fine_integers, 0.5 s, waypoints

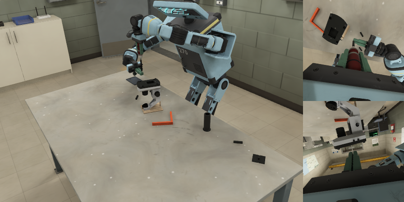R 477 -68 220, 3 98 -18, -100 3 0, 2. L 479 -57 383, 0 0 -100, 0 -100 0, 31. Base. Camera 1374 1518 983, -46 -75 -48, -83 55 -6
47686,-6763,22002,-13131,13571,10973,158,47876,-5674,38274,31375,-30,-55,3116,0,0,0

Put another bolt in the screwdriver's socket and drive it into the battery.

47672,-6758,22010,-13132,13569,10972,0,47887,-5599,37239,31376,-21,-59,2116,0,7,0
